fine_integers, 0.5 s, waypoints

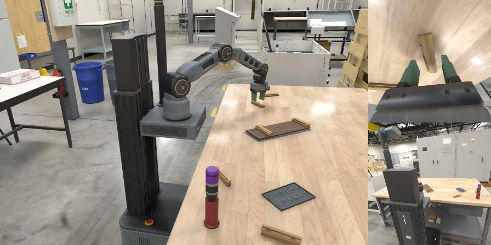R 463 444 45, 0 0 -100, -77 -64 0, 50. Base. Camera 449 -1355 616, -23 89 -38, 97 24 -3
46298,44428,4479,28440,-13300,-64,5041,0,0,0

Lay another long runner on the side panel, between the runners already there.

46527,44473,1621,28450,-13306,-58,5041,17,0,2
